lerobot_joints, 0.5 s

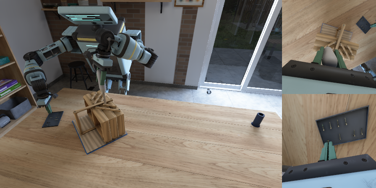R joints 97 40 -90 88 -103 78 119, 538 -233 794, 0 0 -100, 94 35 0, 2. L joints 112 35 -56 82 81 -107 3, 598 225 1112, 19 -16 -97, -65 -76 0, 33. Torso joints 422. Base. Camera 1211 565 1468, -82 -18 -54, -21 98 0
{"right_j1.pos": 97.4, "right_j2.pos": 39.8, "right_j3.pos": -90.1, "right_j4.pos": 87.9, "right_j5.pos": -103.3, "right_j6.pos": 78.4, "right_j7.pos": 118.8, "right_grip.pos": 2, "left_j1.pos": 112.1, "left_j2.pos": 34.7, "left_j3.pos": -56.0, "left_j4.pos": 81.7, "left_j5.pos": 81.1, "left_j6.pos": -106.7, "left_j7.pos": 3.0, "left_grip.pos": 30, "t1.pos": 421.7, "forward.pos": 0.0, "left.pos": 0.0, "turn_left.pos": 0.0}

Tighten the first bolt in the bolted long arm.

{"right_j1.pos": 97.4, "right_j2.pos": 39.8, "right_j3.pos": -90.1, "right_j4.pos": 87.9, "right_j5.pos": -103.3, "right_j6.pos": 78.3, "right_j7.pos": 118.8, "right_grip.pos": 4, "left_j1.pos": 114.9, "left_j2.pos": 43.4, "left_j3.pos": -61.8, "left_j4.pos": 79.5, "left_j5.pos": 85.8, "left_j6.pos": -102.8, "left_j7.pos": -5.4, "left_grip.pos": 0, "t1.pos": 421.7, "forward.pos": 0.0, "left.pos": 0.1, "turn_left.pos": 0.0}
